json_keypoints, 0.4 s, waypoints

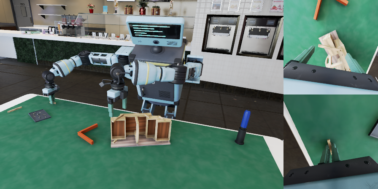R 308 -752 772, 0 0 -100, 100 4 0, 8. L 557 -89 943, -1 0 -100, -98 22 1, 101. Base. Camera 1344 276 1386, -89 -27 -38, -30 95 3
{"right": {"points": [308.5, -752.2, 892.0, 294.6, -752.7, 772.0, 322.3, -751.8, 772.0]}, "left": {"points": [557.8, -88.4, 1063.3, 497.9, -75.7, 943.7, 616.1, -101.8, 943.0]}, "base": [0.0, 0.0, 0.000]}

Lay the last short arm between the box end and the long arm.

{"right": {"points": [308.6, -752.6, 942.0, 295.8, -752.7, 822.0, 321.2, -751.8, 822.0]}, "left": {"points": [557.8, -89.6, 1062.6, 498.4, -75.4, 942.9, 616.4, -102.4, 942.3]}, "base": [-0.2, -0.4, 0.000]}
